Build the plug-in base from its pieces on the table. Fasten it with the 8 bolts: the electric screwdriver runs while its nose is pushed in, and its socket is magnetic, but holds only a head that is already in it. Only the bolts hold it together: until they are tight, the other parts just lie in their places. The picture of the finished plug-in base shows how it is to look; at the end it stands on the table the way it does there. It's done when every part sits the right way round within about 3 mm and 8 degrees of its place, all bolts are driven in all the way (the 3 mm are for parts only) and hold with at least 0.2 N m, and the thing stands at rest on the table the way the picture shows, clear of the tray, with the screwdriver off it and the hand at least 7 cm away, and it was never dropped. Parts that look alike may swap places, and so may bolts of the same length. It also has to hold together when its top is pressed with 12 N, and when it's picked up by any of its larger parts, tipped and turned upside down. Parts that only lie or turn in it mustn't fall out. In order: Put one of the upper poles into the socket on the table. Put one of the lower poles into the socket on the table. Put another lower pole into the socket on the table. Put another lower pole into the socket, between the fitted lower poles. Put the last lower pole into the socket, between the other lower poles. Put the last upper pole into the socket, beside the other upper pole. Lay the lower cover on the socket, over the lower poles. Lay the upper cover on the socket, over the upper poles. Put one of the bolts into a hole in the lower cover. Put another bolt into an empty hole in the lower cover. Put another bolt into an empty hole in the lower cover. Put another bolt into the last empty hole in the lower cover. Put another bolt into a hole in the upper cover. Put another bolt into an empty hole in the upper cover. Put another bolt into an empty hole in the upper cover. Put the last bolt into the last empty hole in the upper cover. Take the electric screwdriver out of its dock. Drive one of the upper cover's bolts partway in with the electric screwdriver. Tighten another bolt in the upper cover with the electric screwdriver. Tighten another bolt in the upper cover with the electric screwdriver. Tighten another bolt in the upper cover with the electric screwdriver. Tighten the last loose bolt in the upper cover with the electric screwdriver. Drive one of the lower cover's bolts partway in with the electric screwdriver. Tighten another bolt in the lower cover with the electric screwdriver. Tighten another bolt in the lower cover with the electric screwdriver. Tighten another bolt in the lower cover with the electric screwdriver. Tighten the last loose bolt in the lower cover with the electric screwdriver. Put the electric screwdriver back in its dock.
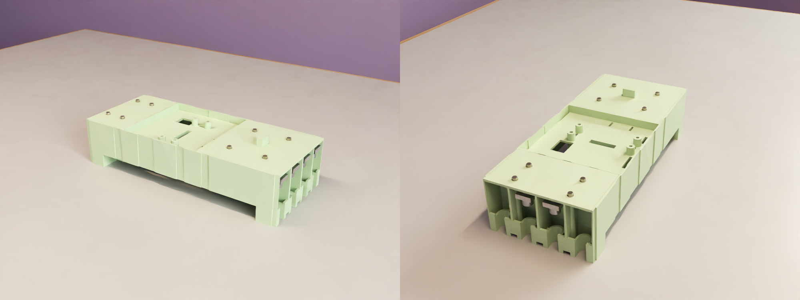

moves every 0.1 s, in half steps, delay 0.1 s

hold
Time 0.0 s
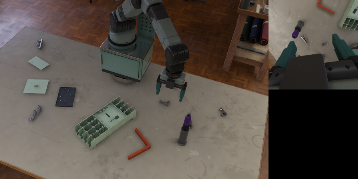C547 R549755480500600500407500537094e517677553

hold
hold
hold
hold
hold
hold
hold
hold
R500500500
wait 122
R500500500500500500460
R503502502500500500460
R510504503500498500460
R528512511495494502460
R548522520492488502460
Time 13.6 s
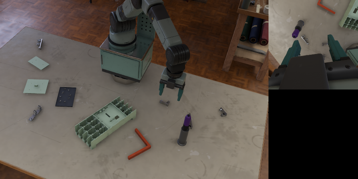C547 R550756480500600499407500536064e518677553

R568536533489482503500
R579548539486480504500
R584558542486478504500
R582562541487478502500
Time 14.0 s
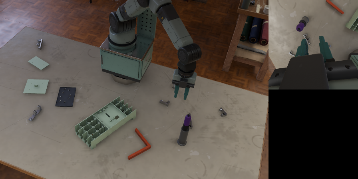C547 R565764487498600490403500523032e524676556

R582562541486478501500
R582558541486480501500
R582562546487478499500
R579564547487478499500
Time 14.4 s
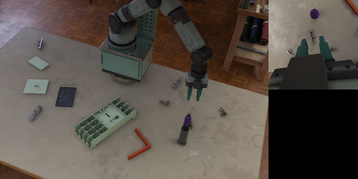C547 R582777496499598481400500508032e534679560

R580564549487478499500
R577566550487480499500
R572564552486480497500
R571564553486480497500
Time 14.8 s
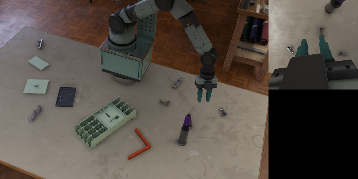C547 R599791506503596472400501492032e546684564

R575564555488480498500
R576564552488480498500
R573562550486480497500
R571564553487480495500
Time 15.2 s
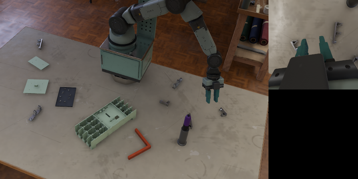C547 R614805517510593464403501478032e559692572

R574570557487480495500
R570572555489480496500
R561576555489482496500
R553576545491484495500
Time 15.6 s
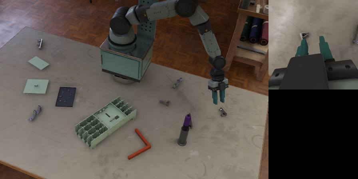C547 R629819529518589458407502464032e572704584

R537564528493490496500
R524552511497494498500
R511530501
R502514497
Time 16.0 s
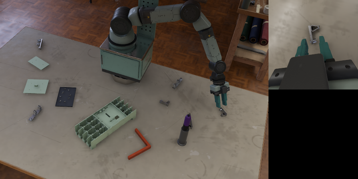C547 R636832534522587456409502458032e580718592

hold
hold
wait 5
R501502498
R500504496
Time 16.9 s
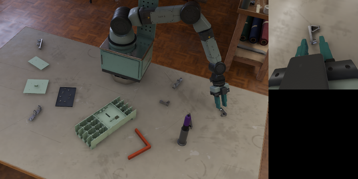C547 R636833534523587456410502457032e581719591

R500506496
R502510497498498499500
R504514497
R506516497
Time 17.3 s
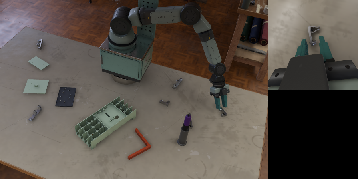C547 R636834533523587456410502457032e581721591

R505516496
R503516499
R504512497
R504510497500498500500
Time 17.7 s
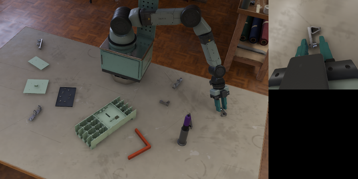C547 R637838532523586455410502457032e582724591

R502508497
hold
hold
R500500500500500500468
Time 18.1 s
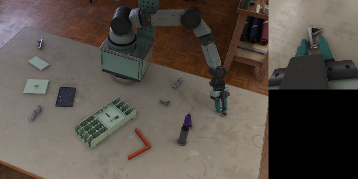C547 R637839532523586456410502456032e582726590

hold
hold
hold
hold
hold
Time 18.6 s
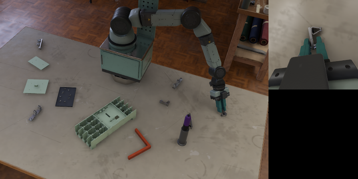C547 R637839532523587456410502456018e582726590

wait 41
R500498500
R498492499
R496480500501500503500
R486472501502498508500
R463464505505496524500
R439462507507492541500
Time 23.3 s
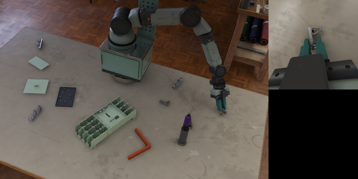C547 R636836532521587456410500456018e581722589

R415466510514488553500
R397474509521486562500
R389480507526486565500
R386482503529486562500
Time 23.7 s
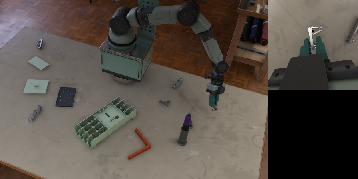C547 R620829534493593464419474448018e575713579

R387484494536486559500
R384488486541486557500
R386492482547486556500
R386496482551488552500
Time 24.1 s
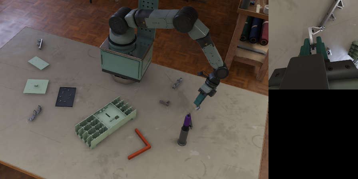C547 R596826532457589483440458432018e570715566

R390502484553492545500
R393508486553494541500
R394512485556496538500
R403516485553498532500
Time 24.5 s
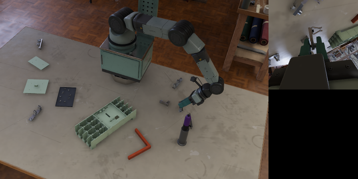C547 R573826529430571509458470414018e565726553

R427520487541498521500
R450522491527498513500
R476520494514500508500
R492518498
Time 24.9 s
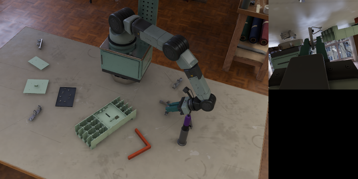C547 R557829526419552527463491408018e559740544

R502510501
R503506502
hold
hold
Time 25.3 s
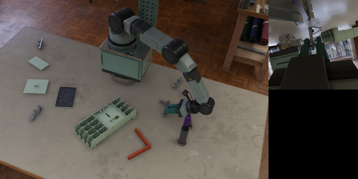C547 R556832526418550529463492407018e559744543

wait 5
R500502500501500498526
hold
hold
hold
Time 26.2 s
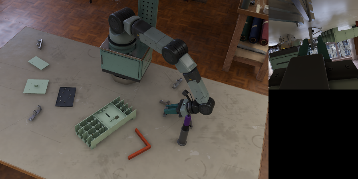C547 R557832526418550529463493407030e559744543

hold
hold
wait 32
R502498501
R502496501500498500500
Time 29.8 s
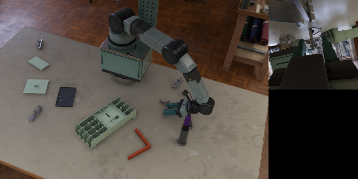C547 R557832526418550529463493407044e559744543

R502488501500486500500
R502480501499472497500
R503474502500456496500
R501472503502442497500
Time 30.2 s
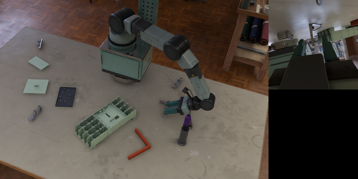C547 R557829526416551518476493403044e561740545

R503476504502434497500
R503484504503432495500
R503492506505430496500e516440545
R503496506506430497500
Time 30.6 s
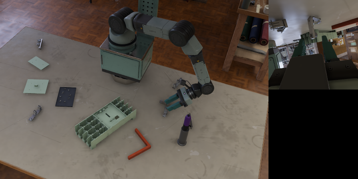C547 R557825527418554479522495403044e566725555

R503500506505430498500
R503502506504432497500
R503510506504430497500
R502518505505430498500
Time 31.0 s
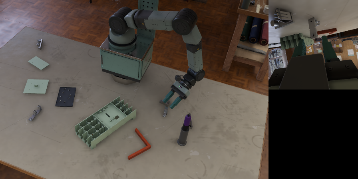C547 R558825528440556444567498426044e569715564

R502526505504440500500
R503528504504450500500
R502522501504466500500
R502512501502482501500
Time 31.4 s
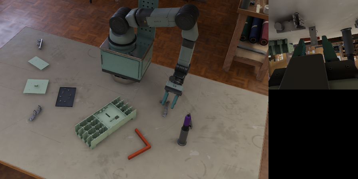C547 R558831530466559427591500458044e573714573

R502506501500494500500
hold
hold
hold
hold
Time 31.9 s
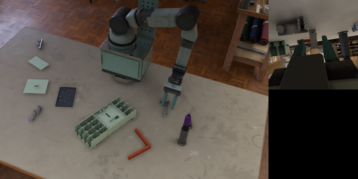C547 R559832530470559425593500463044e574716574

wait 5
R499498497
R497498496
R497500496
R497502496
R498502495498498499500
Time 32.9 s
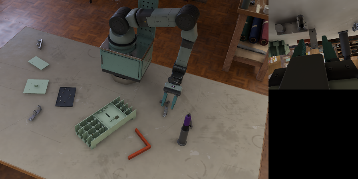C547 R558832529470559425593500463044e574715574

hold
R499502497
hold
R500500500500500500460
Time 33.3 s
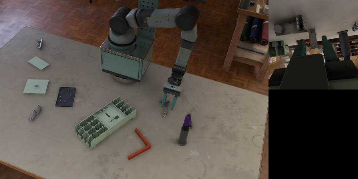C547 R558832528471559425593500464044e574716573

R500500500500500500460
R500500500500500500460
R500500500500500500470
hold
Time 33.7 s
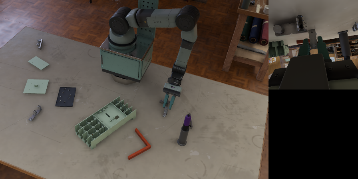C547 R558832528471559425593500464018e574716573

hold
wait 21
R498492499501500503500
R494476499503498506500
R483460493511490517500
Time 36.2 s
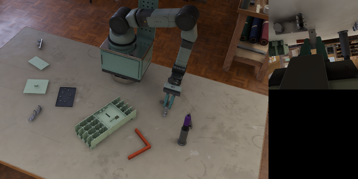C547 R558831528470559425593501464018e574716573

R466452483521476537500
R450452474530464553500
R440458471537456564500
R435462473543450570500
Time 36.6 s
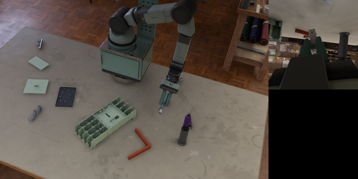C547 R550822524467562429593533485018e568705571

R435466477545446571500
R432468483548444570500
R433474488548444566500
R431476492549442564500
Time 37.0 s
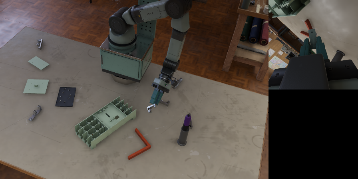C547 R536815520461566436562570535018e559696567

R433476497551442560500e470468500
R433476501554440560500
R436478503553438557500
R437482506555434558500
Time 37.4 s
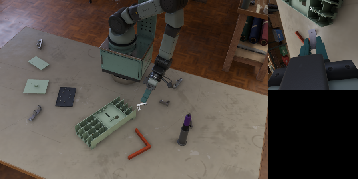C547 R522810519457571444506564576018e553689566

R442488509555434553500
R442494514554436551500
R447502516551440544500
R457512515541450534500e505510491
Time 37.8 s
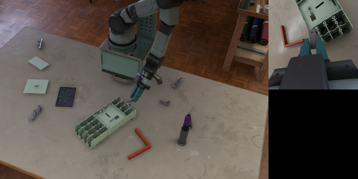C547 R510808522455575451449523583018e548685566

R471522511527466522500
R484522507514482512500
R494516503506494506500
hold
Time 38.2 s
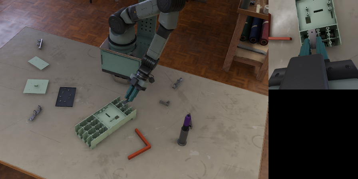C547 R504812524454576455431501572018e549688563

hold
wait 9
R500502500
R500506500
R499512497502498501500
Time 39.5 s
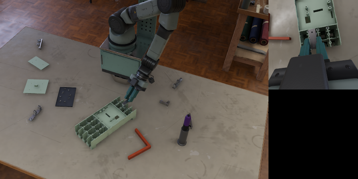C547 R504812524454576455431501572018e550689562

R499524497505498503500
R499532497510500503500
R500534500512500502500e528536495
R501530498512500502500
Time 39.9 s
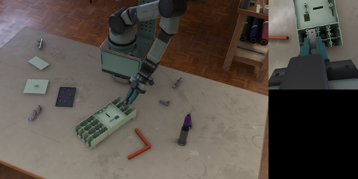C547 R504817523453577458430497572018e552693559

R502522501e532530509
R502512501
R501506503502500501500e518514512
hold
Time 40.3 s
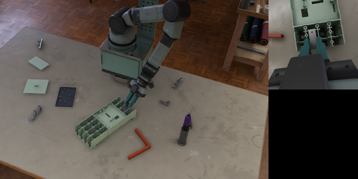C547 R504822524452579462430492571018e557699560

Re516508513
hold
R500500500498500499500e508504507
hold
